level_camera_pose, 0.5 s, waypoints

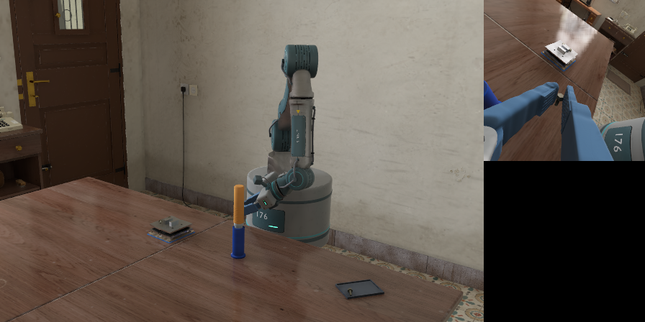R 3 632 1665, -77 56 31, 27 -15 95, 12. Base. Camera 1505, 0 27 96, 100 -1 0
R501658666423556531527485595012 B500500500

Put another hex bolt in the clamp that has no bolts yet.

R456659678409527532532495595008
